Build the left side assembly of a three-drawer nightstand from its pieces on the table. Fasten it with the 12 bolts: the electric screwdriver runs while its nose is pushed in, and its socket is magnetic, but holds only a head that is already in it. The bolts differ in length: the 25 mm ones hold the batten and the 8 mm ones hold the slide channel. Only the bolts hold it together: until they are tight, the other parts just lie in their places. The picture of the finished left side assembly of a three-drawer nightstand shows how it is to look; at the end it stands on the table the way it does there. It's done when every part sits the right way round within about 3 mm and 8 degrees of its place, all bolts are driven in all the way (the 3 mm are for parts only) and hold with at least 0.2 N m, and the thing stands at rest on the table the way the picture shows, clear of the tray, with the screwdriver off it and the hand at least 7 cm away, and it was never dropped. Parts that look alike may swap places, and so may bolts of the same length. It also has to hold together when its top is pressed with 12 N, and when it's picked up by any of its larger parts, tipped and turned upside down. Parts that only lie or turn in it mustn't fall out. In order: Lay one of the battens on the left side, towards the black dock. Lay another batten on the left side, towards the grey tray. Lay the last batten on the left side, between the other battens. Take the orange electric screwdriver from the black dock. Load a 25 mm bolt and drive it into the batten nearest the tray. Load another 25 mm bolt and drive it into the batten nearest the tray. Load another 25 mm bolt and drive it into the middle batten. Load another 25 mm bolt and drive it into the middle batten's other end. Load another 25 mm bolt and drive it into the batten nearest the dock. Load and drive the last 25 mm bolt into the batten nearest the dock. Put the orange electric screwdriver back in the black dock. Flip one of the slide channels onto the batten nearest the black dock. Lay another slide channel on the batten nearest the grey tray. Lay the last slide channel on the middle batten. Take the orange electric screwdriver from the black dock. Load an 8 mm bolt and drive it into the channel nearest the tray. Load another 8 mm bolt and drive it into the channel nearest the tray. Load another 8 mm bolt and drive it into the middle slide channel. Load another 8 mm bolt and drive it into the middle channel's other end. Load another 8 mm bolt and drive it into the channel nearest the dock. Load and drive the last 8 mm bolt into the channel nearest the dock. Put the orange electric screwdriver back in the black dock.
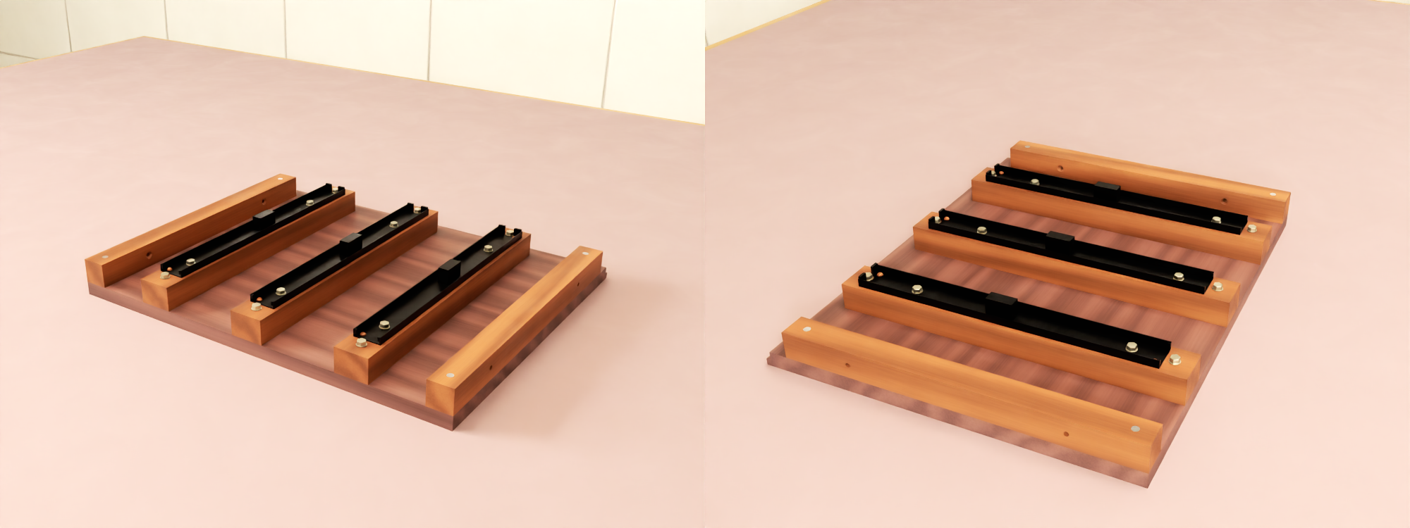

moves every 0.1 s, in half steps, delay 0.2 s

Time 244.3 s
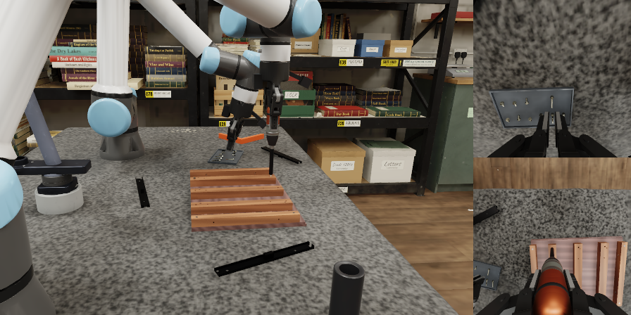C517 R524551486500600500509500400034 L496582541475597505478499402008

L500532500
L500526500500502500500
R499510499 L500518500
L500510500
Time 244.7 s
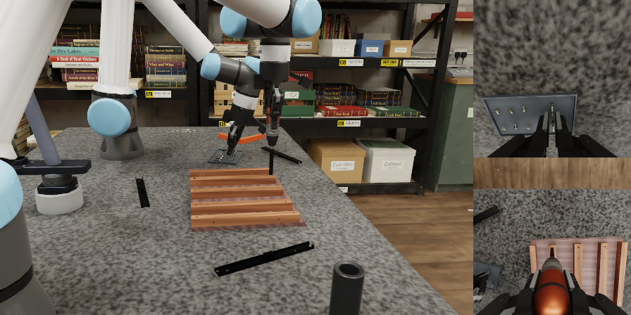C517 R524551486500600500509500400034 L496587541474596506478500403008

hold
hold
R499510499 L500504500500500500492
hold
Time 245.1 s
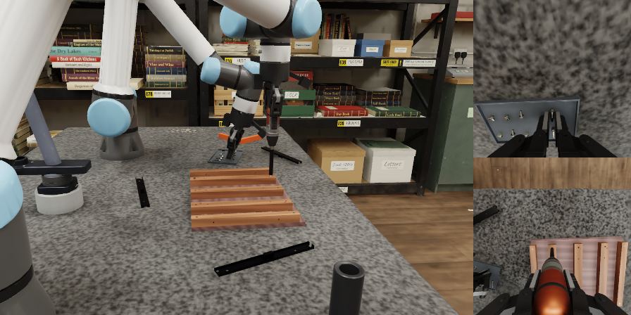C517 R524551486500600500509500400034 L496590541474596506477500403008

hold
R499510499
hold
hold
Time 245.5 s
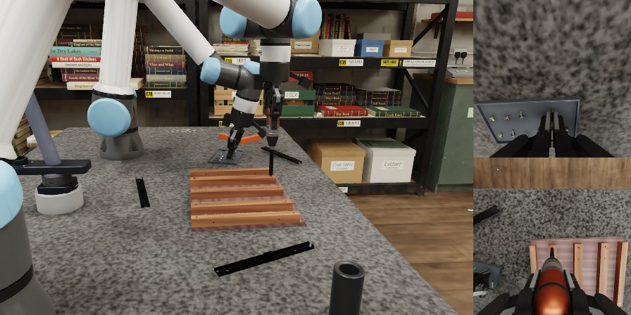C517 R524552486500600500509500400034 L496590541474596506477500403002

hold
R499510499
hold
hold
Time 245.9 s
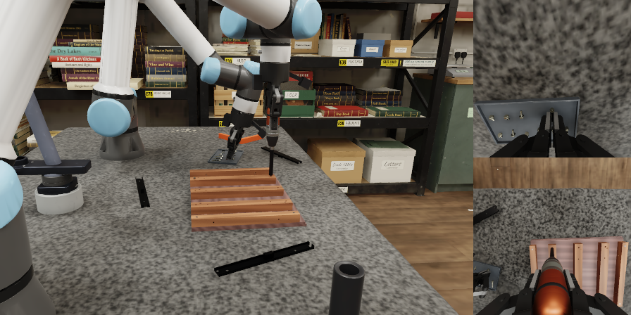C517 R524552486500600500509500400034 L496590541474596506477500403002

hold
R499510499
hold
hold
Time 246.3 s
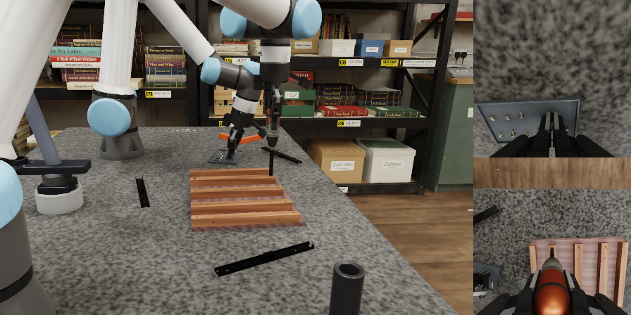C517 R524552486500600500509500400034 L496590541474596506477500403002

hold
R499510499
hold
hold
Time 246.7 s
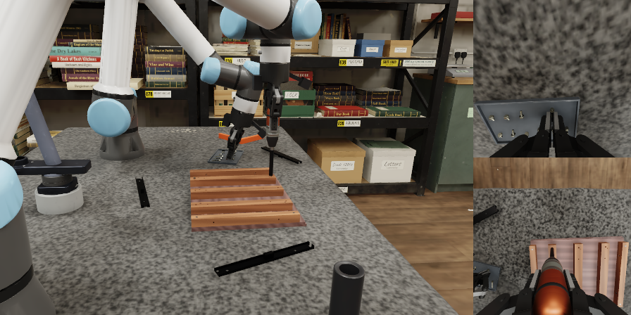C517 R524552486500600500509500400034 L496590541474596506477500403002

hold
R499510499
hold
hold
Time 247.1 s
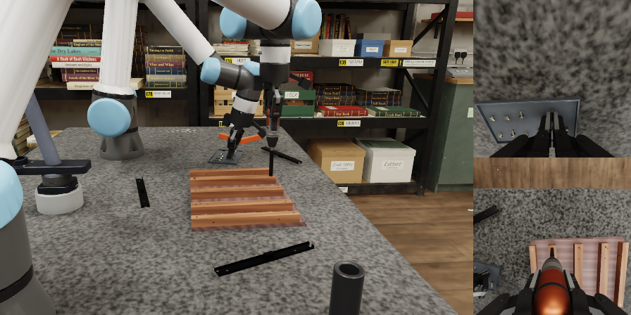C517 R524552486500600500509500400034 L496590541474596506477500403002

hold
hold
R499510499
hold
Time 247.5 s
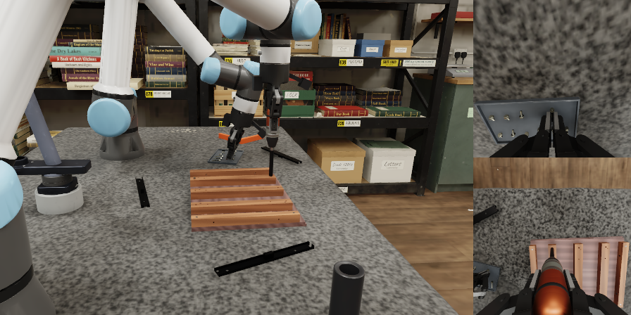C517 R524552486500600500509500400034 L496590541474596506477500403002

hold
R499510499
hold
hold
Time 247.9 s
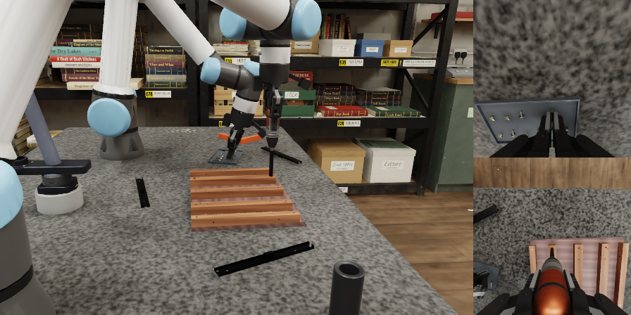C517 R524552486501600500509500400034 L496590541474596506477500403002

hold
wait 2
R500504500499496501500 L499496499
R501496501499492501500 L499484499
R501478501499492501500 L500468500
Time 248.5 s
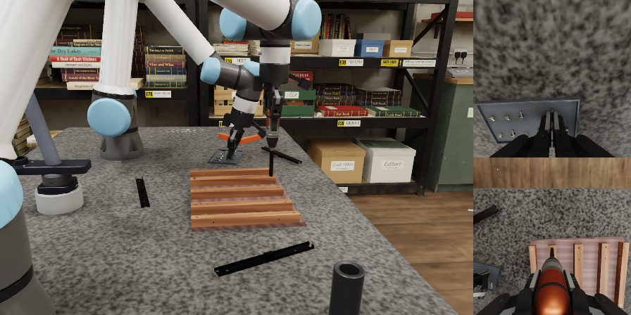C517 R524552486501600500509500400034 L496590541474596506477500403002

R500462500 L501458501
R499460499 L501462501
R500480500 L500474500
R500498500 L500486500
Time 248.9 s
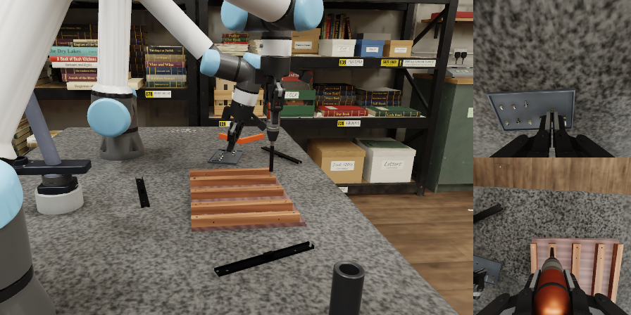C517 R525547486500600499513499401034 L496583541475597506477500403002

hold
hold
hold
hold
hold
